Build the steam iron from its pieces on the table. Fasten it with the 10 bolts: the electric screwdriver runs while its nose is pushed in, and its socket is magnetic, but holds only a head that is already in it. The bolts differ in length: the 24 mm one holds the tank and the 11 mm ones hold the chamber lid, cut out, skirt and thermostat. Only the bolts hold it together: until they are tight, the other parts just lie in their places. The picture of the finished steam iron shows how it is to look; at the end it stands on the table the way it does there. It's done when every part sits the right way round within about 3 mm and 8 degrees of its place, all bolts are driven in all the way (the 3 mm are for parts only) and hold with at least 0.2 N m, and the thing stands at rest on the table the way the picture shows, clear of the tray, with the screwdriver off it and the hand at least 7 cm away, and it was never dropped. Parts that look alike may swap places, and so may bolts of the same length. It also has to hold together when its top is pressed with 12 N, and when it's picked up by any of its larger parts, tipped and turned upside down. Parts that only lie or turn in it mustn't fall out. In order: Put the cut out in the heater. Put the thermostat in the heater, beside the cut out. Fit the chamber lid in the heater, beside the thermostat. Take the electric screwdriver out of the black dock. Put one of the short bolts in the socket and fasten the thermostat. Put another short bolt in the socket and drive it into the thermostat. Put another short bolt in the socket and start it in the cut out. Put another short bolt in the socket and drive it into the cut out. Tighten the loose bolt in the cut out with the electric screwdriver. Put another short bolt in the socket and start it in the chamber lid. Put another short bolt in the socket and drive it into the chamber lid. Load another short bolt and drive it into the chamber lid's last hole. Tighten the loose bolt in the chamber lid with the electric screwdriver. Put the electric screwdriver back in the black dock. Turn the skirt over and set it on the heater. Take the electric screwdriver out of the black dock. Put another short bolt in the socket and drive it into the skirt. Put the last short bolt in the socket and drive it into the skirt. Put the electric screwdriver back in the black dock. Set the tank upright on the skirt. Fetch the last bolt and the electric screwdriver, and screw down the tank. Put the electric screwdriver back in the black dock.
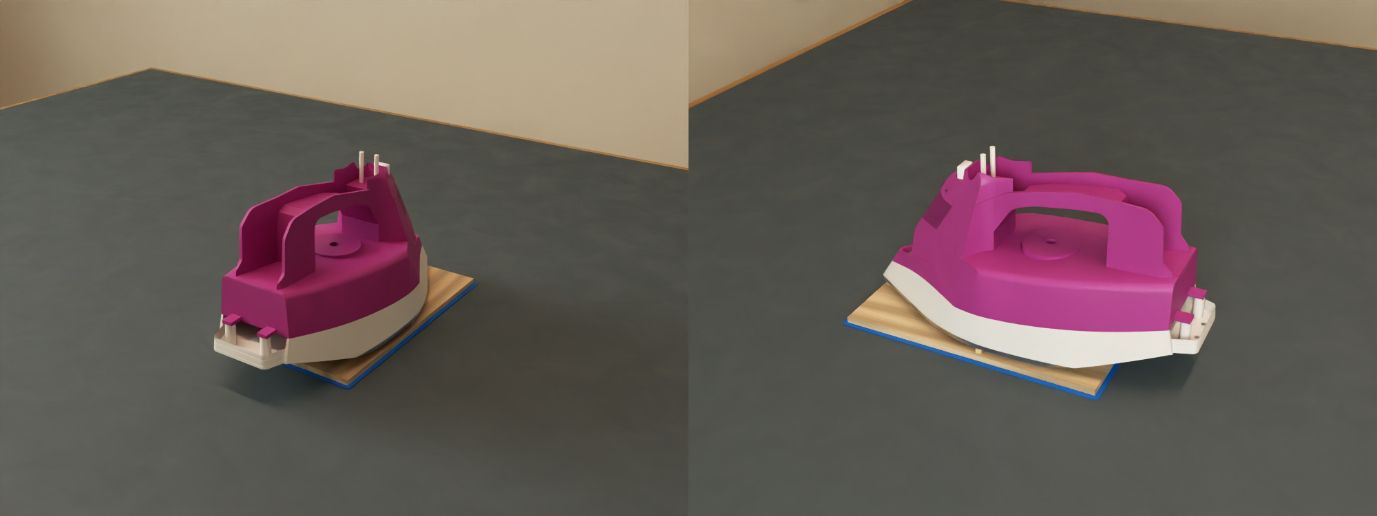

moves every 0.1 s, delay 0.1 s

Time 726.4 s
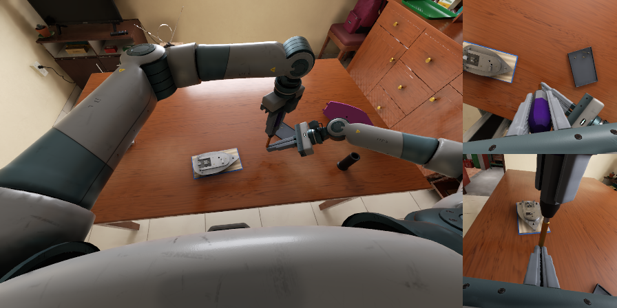C560 R541654345418557507509501600001e651584283 L540623346500600500581500559029e455558336

L499498498
R504499498501500499500 L499491498
R512497498502499498500 L499482498
R521489498506495493500 L488474498500502499500e491491502
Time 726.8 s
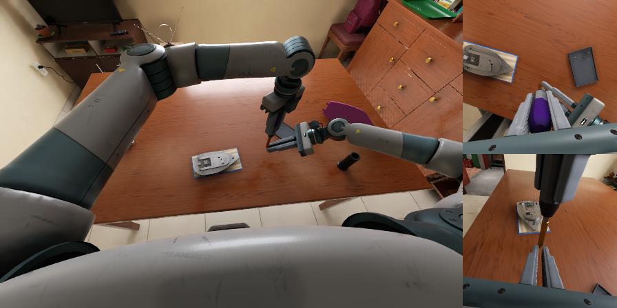C560 R542654345418557507509501600009e652584283 L540622345500600500581500559029e455558336

R528478500511490486500 L472469496500504500500
R528470502515484477500 L453474494500507500500
R524467504518478471500 L440482493500509500500
R519468505519474467500 L432493493500512500500
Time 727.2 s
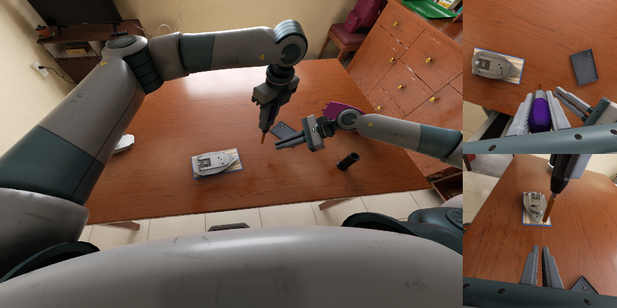C560 R551648345428570505495488599009e654577282 L530614345500600500584499555029e447554337

R516469506518471466500 L430501493500515500500
R514470506516469466500 L431507492499517500500
R513469506512468466500 L431511492499517501500
R512465506509467467500 L432515492499516501500
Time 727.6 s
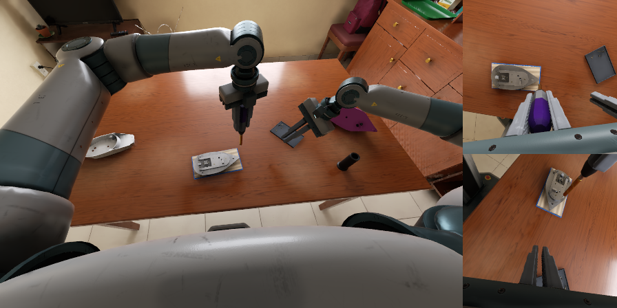C560 R557638347458591503457478587009e652570291 L508614343501600501592498540029e426555336

R511460507506468468500 L433520492500514501500
R509458506503472472500e466478550 L440526493500512500500
R506461505501478478500 L449531494500509500500
R503471503500486486500 L466531495
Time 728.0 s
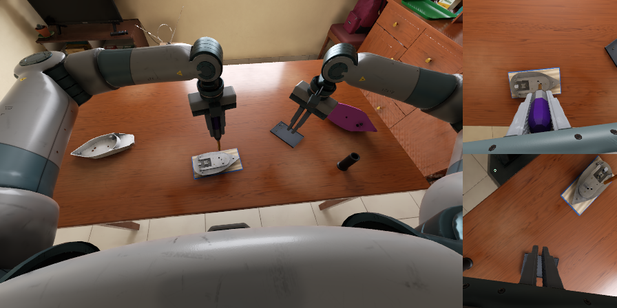C560 R561625349491600500424493565009e643565307 L487622341501600501597499525029e405559330

L481528496500503501500
R501494500 L493520497
R500498499500499499500 L499512498
L500505499
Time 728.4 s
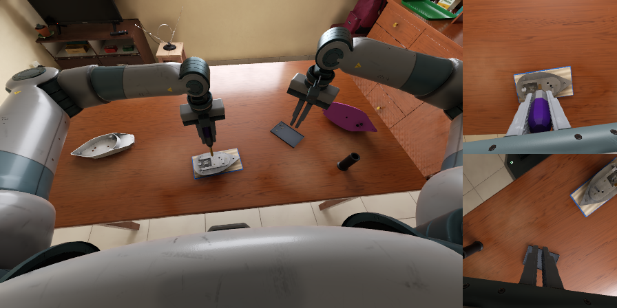C560 R562620350500600500419500558009e638560314 L481631340501600500598499521029e396565326

hold
hold
R499499499
hold
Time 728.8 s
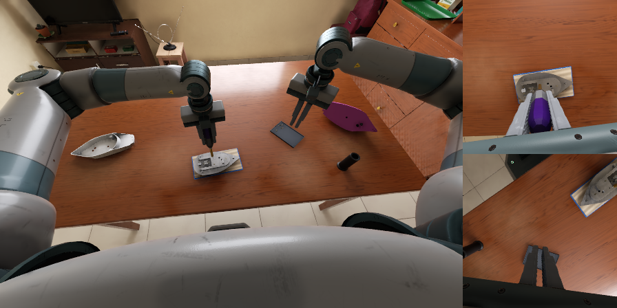C560 R561620350500600500418500558009e638560314 L481632340501600501598499521029e397566326

hold
hold
hold
hold
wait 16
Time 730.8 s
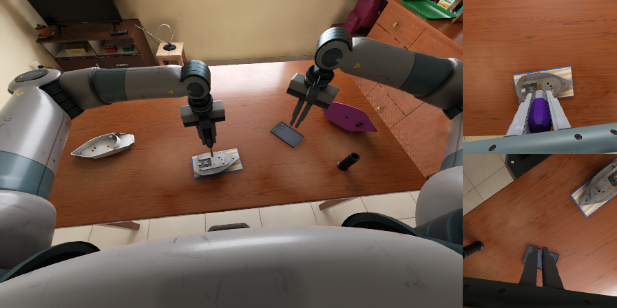C560 R561620350500600500418500558009e638560314 L481632340501600500598499521029e396566326

hold
hold
hold
hold
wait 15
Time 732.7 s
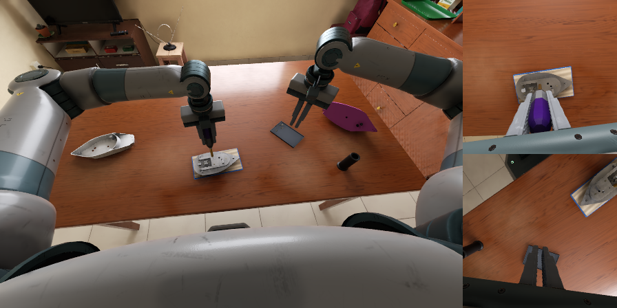C560 R561620350500600500418500558009e638560314 L481632340501600500598499521029e396566326

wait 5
L499499499
L500502499
L500504499
L500504499
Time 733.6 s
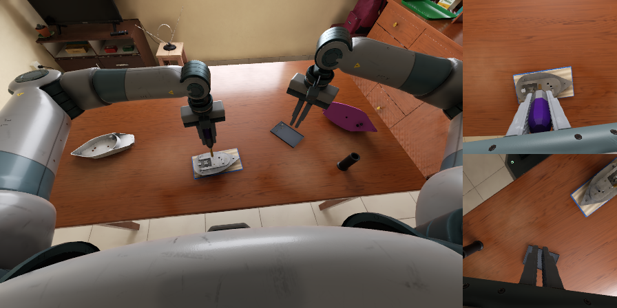C560 R561620350500600500418500558009e638560314 L481633340501600500598499521029e396566326

L500502499
hold
hold
hold
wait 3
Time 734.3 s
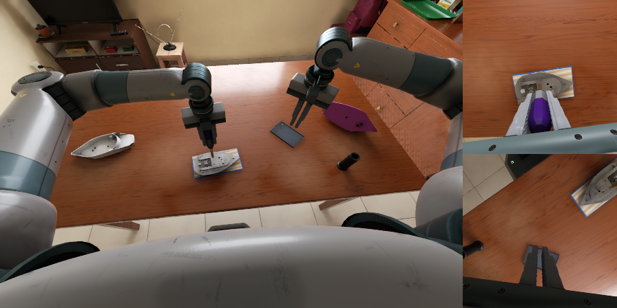C560 R561620350500600500418500558009e638560314 L481634340501600500598499521029e397567326

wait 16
L499499499
L499500499
L499501499
L500501499
L500501499
hold
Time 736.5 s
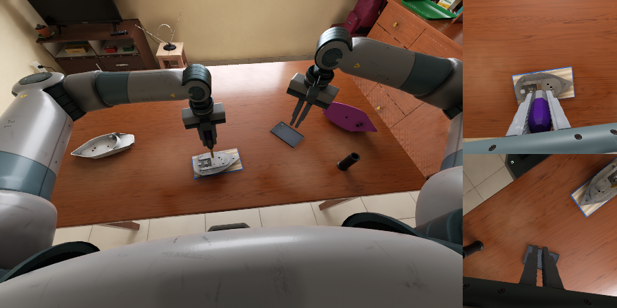C560 R561620350500600500418500558009e638560314 L481635340501600500598499521029e397567326

L499500499
hold
hold
hold
hold
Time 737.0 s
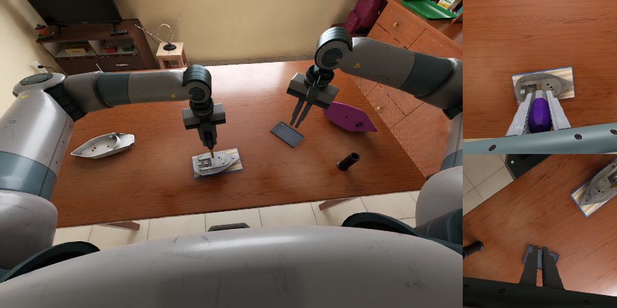C560 R561620350500600500418500558009e638560314 L481636340501600500598499521029e397568325

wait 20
L500500499
hold
L500501499
L499501499
L499501499
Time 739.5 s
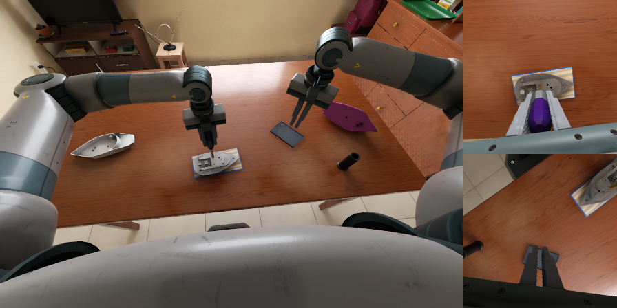C560 R561620350500600500418500558009e638560314 L481636340500600500598500521029e397568326

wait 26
L499500499
L499502499
L499504498
L499505498
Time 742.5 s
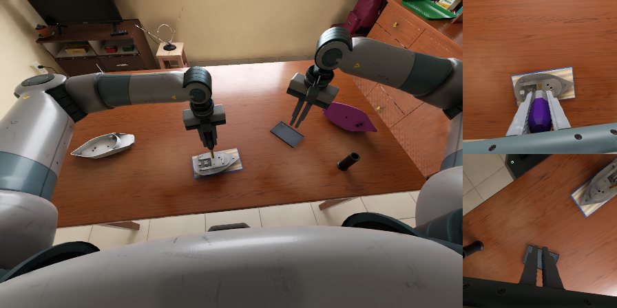C560 R561620350500600500418500558009e638560314 L481637340501600500598499521029e397568326

L499506498
hold
hold
hold
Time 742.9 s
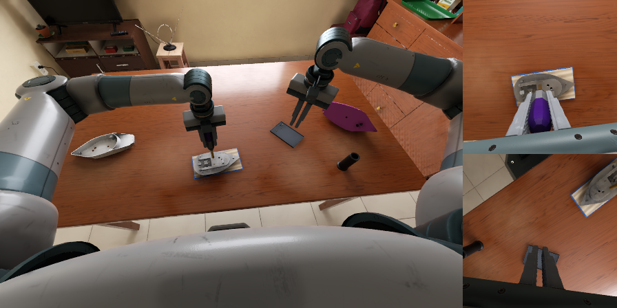C560 R561620350500600500418500558009e638561314 L481638340501600501598499521029e397569326

hold
L500503499
hold
hold
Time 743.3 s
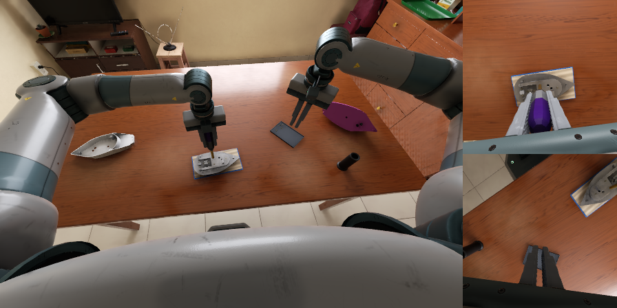C560 R561620350500600500418500558009e638561314 L481638340500600501598499521029e397569326

L499504498
L499504498500500499500
hold
hold
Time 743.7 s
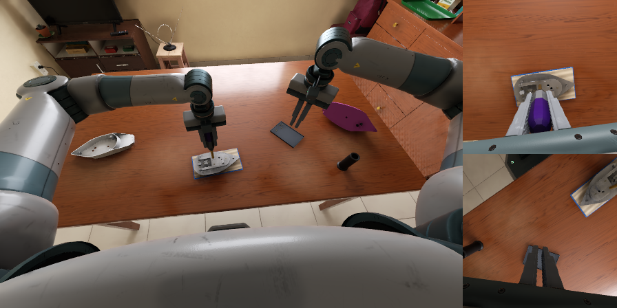C560 R561620350500600500418500558009e638561314 L481638340500600501598499521029e397569326

hold
hold
hold
hold
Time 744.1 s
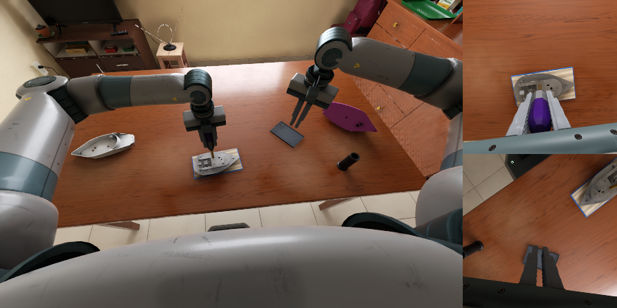C560 R561620350500600500418500558009e638561314 L481638340501600501598499521029e397569325

hold
hold
L499504498
hold
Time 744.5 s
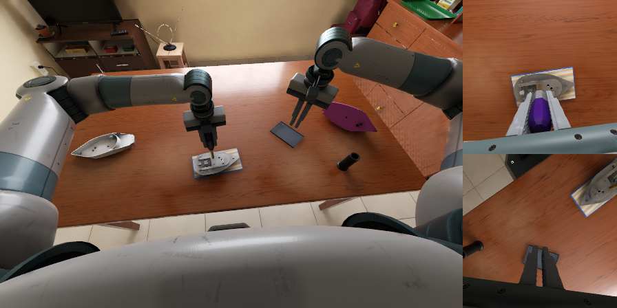C560 R561620350500600500418500558009e638560314 L481638340501600501598499521029e397569325

hold
hold
hold
L500504499
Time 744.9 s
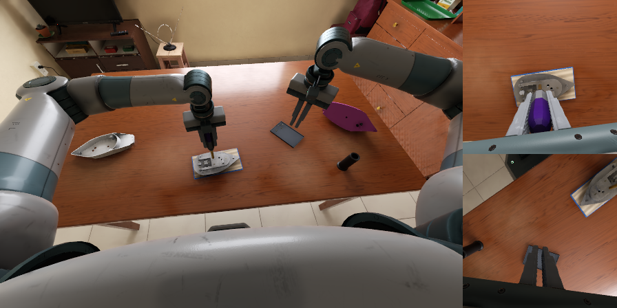C560 R561620350500600500418500558009e638561314 L481638340501600501598499521029e397569325

hold
hold
hold
hold
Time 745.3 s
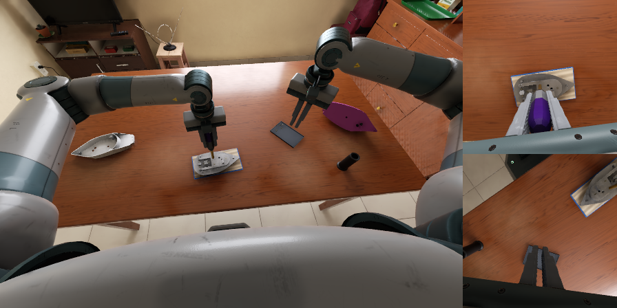C560 R561620350500600500418500558009e638561314 L481639341500600500598500521029e397570326

hold
L499504498
hold
hold
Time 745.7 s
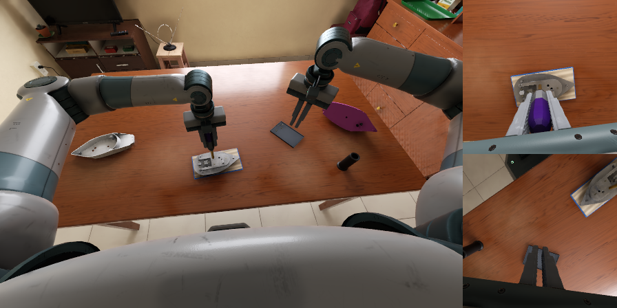C560 R561620350500600500418500558009e638561314 L481639340500600501598499521029e397570326

hold
hold
hold
hold
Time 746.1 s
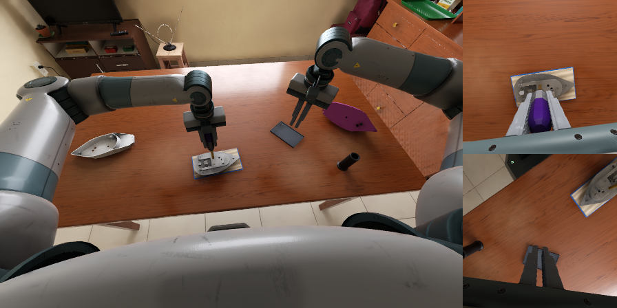C560 R561620350500600500418500558009e638561314 L481639340501600501598499521029e397570325

hold
hold
hold
hold
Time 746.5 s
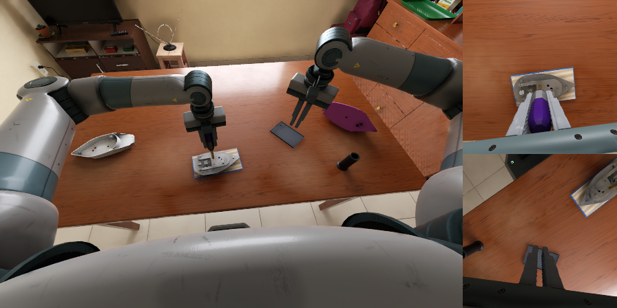C560 R561620350500600500418500558009e638561314 L481639340501600501598499521029e397570325

hold
hold
hold
hold
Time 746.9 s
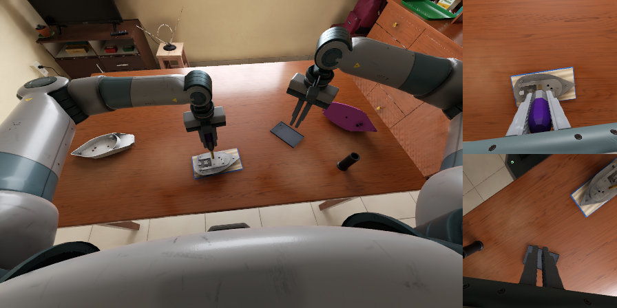C560 R561620350500600500418500558009e638561314 L481639340501600501598499521029e397570325

hold
hold
hold
hold
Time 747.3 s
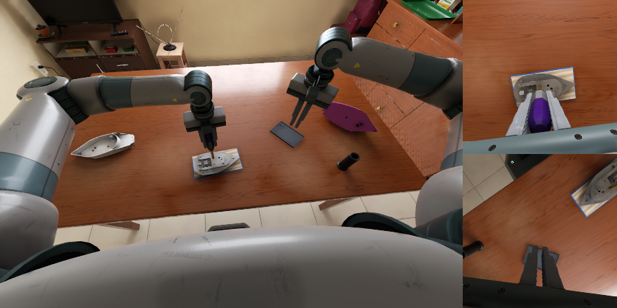C560 R561620350500600500418500558009e638561314 L481639340501600501598499521029e397570325

L499501499
L500494499
L501485499
L510475498
